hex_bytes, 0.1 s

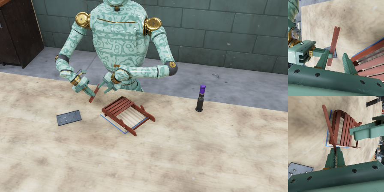R -328 1073 1279, 67 73 -15, 71 -68 -19, 5. L -263 1041 1300, -69 71 15, 69 71 -16, 41. Base. Camera 1214, 0 65 76, 100 0 0

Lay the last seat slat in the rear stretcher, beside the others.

7FD813809800800800FEE800800800800800800A13800800800
